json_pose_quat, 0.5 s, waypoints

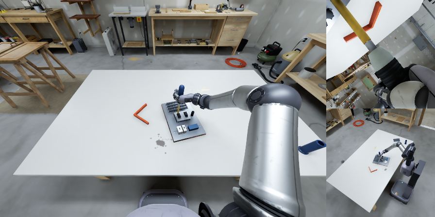R 638 -89 953, 92 37 -9, -38 91 -16, 0, tips 14 55 98, 17 60 105, 4 32 102, -10 44 100. Base. Head 0 50. Camera 129 -2 1404, 65 0 -76, 0 -100 0
{"arm": {"position": [0.638, -0.089, 0.953], "rotation": [0.672, -0.198, 0.710, 0.075], "gripper": 0.000, "thumb": [0.014, 0.055, 0.098], "index": [0.017, 0.060, 0.105], "middle": [0.004, 0.032, 0.102], "ring": [-0.010, 0.044, 0.100]}, "base": [0.000, 0.000, 0.000], "head": [-0.001, 0.866]}

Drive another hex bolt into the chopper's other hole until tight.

{"arm": {"position": [0.639, -0.088, 0.950], "rotation": [0.669, -0.198, 0.712, 0.075], "thumb": [0.014, 0.065, 0.092], "index": [0.017, 0.053, 0.103], "middle": [0.004, 0.030, 0.101], "ring": [-0.010, 0.044, 0.101]}, "head": [0.010, 0.866]}
